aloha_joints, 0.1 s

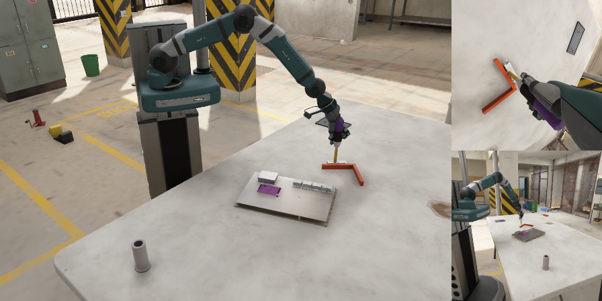R joints -65 59 80 2 -106, 392 627 145, 79 32 -53, -61 51 -61, 0, tips 71 93 78, 22 51 87, 5 42 73. Torso joints 716. Base. Camera 1520 -132 815, -85 21 -48, 26 96 -4
[-1.135, 1.038, 1.401, 0.039, -1.842, 0.00, 0.071, 0.093, 0.078, 0.022, 0.051, 0.087, 0.005, 0.042, 0.073, 0.716, 0.000, 0.000, 0.000]

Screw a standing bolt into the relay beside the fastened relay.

[-1.131, 1.027, 1.427, 0.017, -1.849, 0.00, 0.064, 0.096, 0.080, 0.022, 0.049, 0.082, 0.005, 0.043, 0.067, 0.716, 0.000, 0.000, 0.000]
